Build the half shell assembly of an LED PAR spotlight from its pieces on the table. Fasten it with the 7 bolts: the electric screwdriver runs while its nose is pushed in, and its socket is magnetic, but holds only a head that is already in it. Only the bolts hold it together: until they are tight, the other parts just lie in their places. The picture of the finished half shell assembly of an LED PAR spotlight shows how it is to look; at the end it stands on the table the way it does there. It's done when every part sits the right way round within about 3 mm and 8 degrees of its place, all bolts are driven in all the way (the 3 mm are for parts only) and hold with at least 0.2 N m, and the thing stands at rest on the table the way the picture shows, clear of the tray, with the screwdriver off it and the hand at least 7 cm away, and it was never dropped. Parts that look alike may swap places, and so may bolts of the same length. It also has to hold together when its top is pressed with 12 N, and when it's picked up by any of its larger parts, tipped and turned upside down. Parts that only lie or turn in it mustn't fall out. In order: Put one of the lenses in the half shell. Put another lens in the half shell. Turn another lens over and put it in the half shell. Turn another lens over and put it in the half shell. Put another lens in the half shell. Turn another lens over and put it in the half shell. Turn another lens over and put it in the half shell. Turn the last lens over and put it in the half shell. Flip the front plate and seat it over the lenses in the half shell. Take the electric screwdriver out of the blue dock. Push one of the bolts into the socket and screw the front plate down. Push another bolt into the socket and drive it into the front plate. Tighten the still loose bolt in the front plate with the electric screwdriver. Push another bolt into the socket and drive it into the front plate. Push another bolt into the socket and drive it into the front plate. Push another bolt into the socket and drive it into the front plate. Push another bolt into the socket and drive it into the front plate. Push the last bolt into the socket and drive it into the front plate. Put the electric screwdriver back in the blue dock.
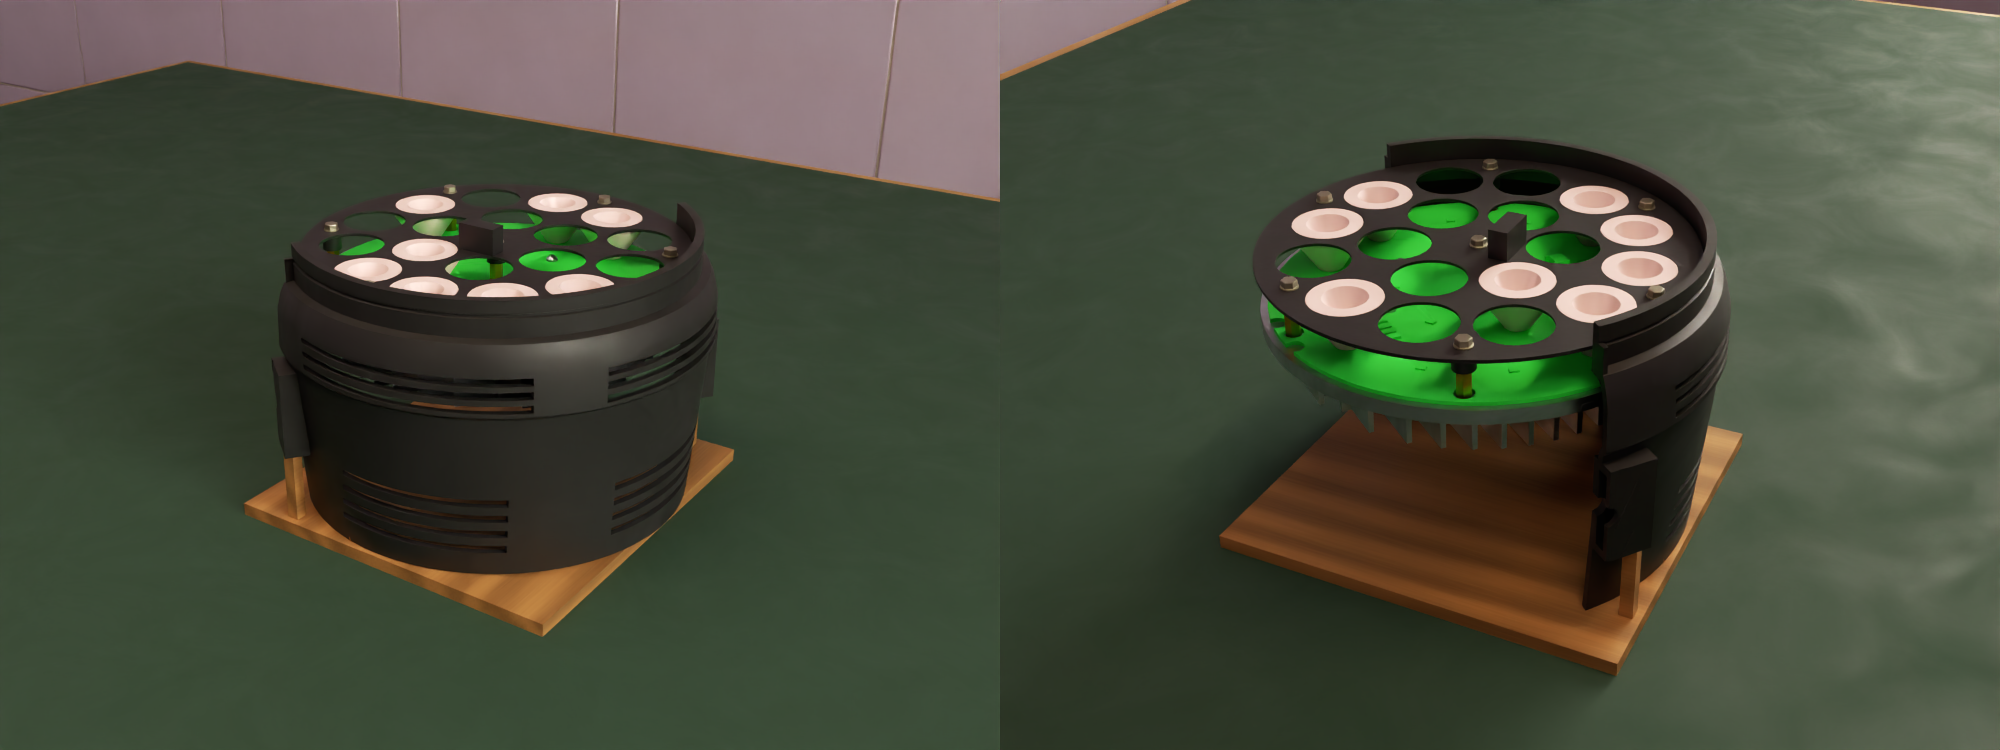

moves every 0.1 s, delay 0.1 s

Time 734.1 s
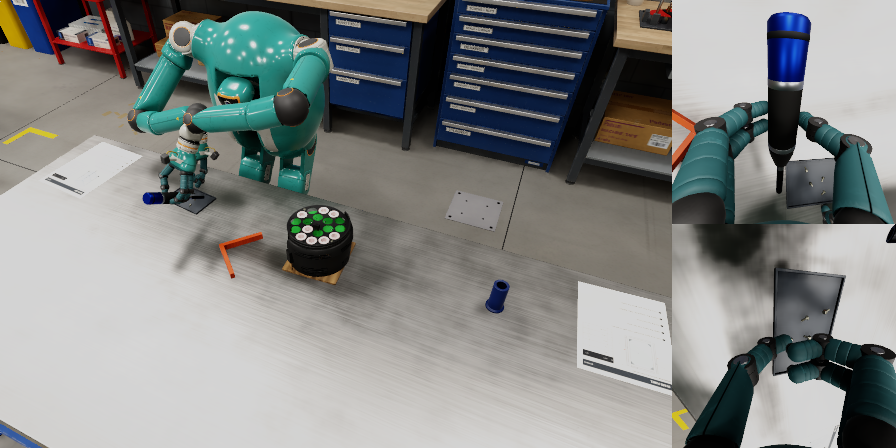C542 R382738571486595470460467414000t500500645i512511608m488511609e328706623 L374714521466585460416492554028t500522645i512477646m488477646e463643525

L463523509503489491500
L476523512502492494500
L489517512501495497500
L499512511
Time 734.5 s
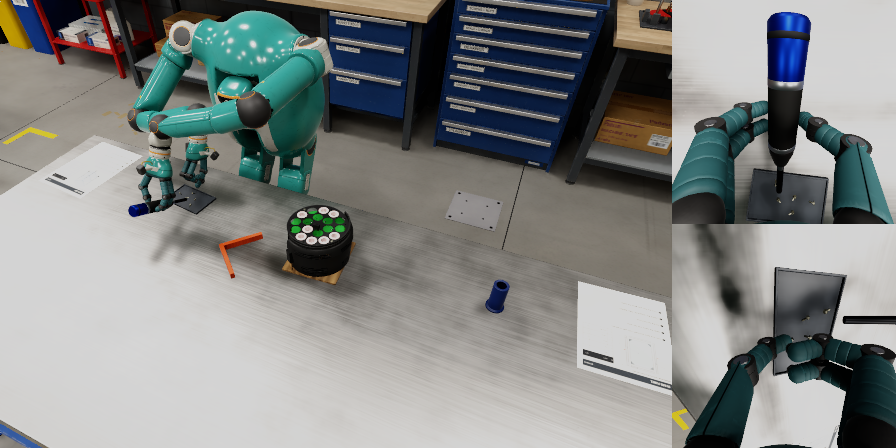C542 R382738571486595470460467414000t500500645i512511608m488511609e328706624 L362724526480589460410499543028t500523645i512477646m488477646e444650533

L503507508
L502504506500500500500
L501501503
hold
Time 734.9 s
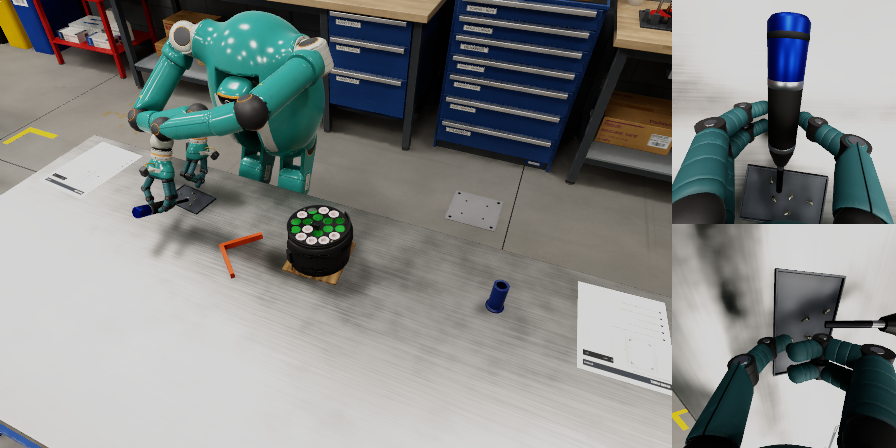C542 R382738571486595470460467414000t500500645i512511608m488511609e328706624 L363726528480589460409499542028t500523645i512477646m488477646e443651534

hold
hold
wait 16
R501501495500501500500e499496493
R502503489500502500500e498490485
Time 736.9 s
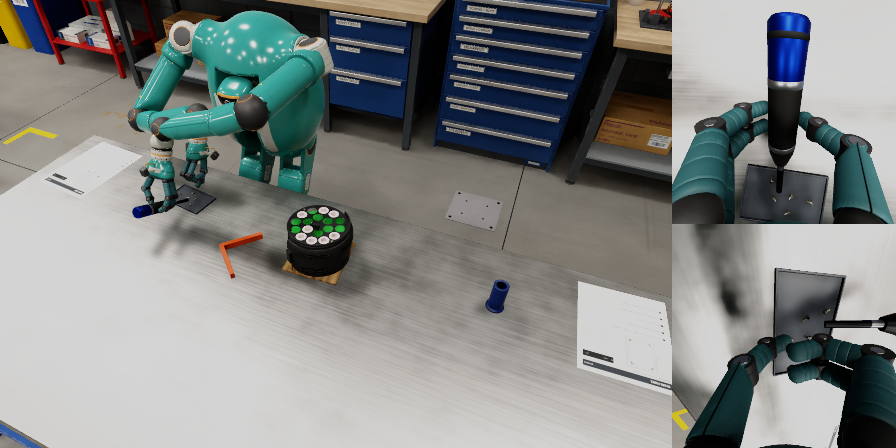C542 R382738571486595470460467414000t500500645i512511608m488511609e328705623 L363726528480589460409499542028t500523645i512477646m488477646e444651533

R503504482500502500500
R503504479500503500500
R503505480
R502506484500502500500
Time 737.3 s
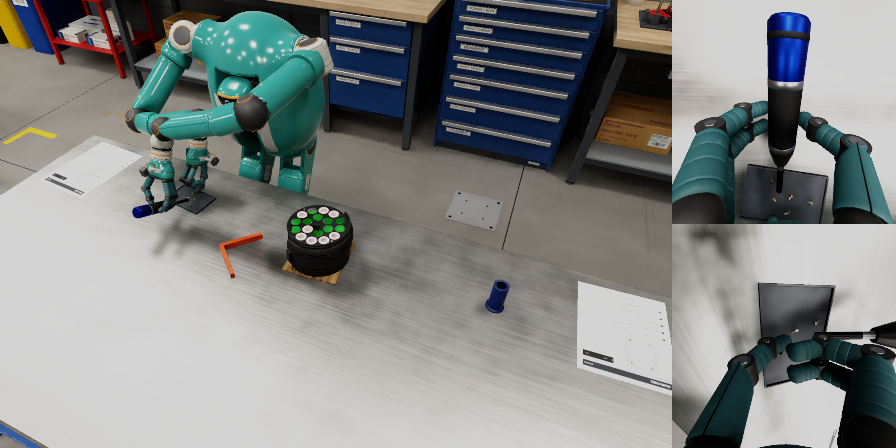C542 R383740564485595471456468416000t500500645i512511608m488511609e330703617 L363726528480589460409499542028t500523645i512477646m488477646e444651533

R501507491
R498506496
R496504499
R494502499
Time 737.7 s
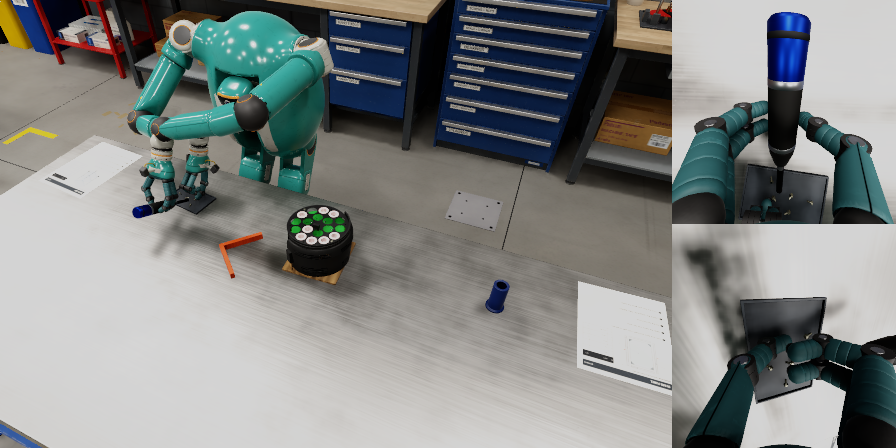C542 R383743560485595471455468417000t500500645i512511608m488511609e331704616 L363726528480589460409499542028t500523645i512477646m488477646e444651533

R496499498
R498496499
R501493502
R502491506
